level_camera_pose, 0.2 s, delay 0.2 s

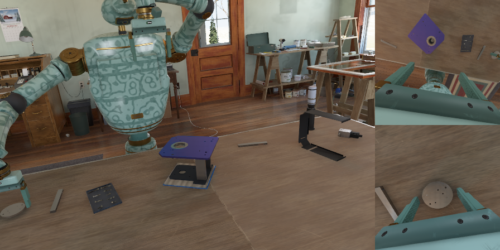R -649 512 750, 0 100 0, -97 0 -24, 93. L -130 75 945, -1 100 0, -96 0 -27, 110. Base. Camera 537, -3 34 94, 100 9 0
R338628438500600500403500476093 L468519486499600500404500473110 B500500500

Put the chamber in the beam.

R338629438500600500403500476093
